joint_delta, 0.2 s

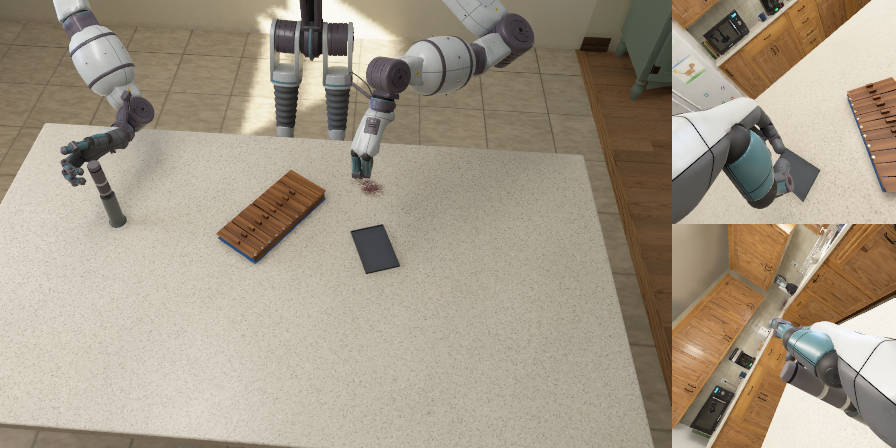R joints 68 71 -108 104 -48 -66 -132, 668 -464 219, 91 40 1, 40 -91 -4, 0, tips 84 118 98, 33 101 130, 7 105 137. L joints 39 52 -42 123 36 -75 41, 593 201 214, 0 0 -100, -98 21 0, 0, tips 24 -43 133, 27 -74 135, 9 -54 93. Torso joints 560. Base. Camera 1721 210 1376, -63 -4 -77, -8 100 1

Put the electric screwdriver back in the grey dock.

R488528497513477500518500t500500500i500500500m500500501 L501500500500500499500499t500500500i500501500m500500500 B500500500
